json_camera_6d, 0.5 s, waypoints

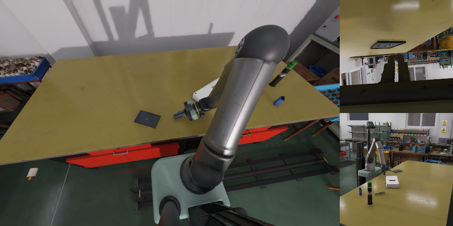R 36 20 686, -89 36 29, 16 82 -55, 6. Base. Camera 643, 0 -55 -83
{"arm": {"position": [0.036, 0.020, 0.686], "rotation": [0.436, 0.438, 0.786, 0.161, 0.822, -0.547], "gripper": 0.006}, "base": [0.000, 0.000, 0.000]}

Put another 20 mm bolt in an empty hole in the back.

{"arm": {"position": [0.035, 0.020, 0.685], "rotation": [0.437, 0.438, 0.786, 0.161, 0.822, -0.547], "gripper": 0.000}, "base": [-0.001, -0.073, 0.000]}
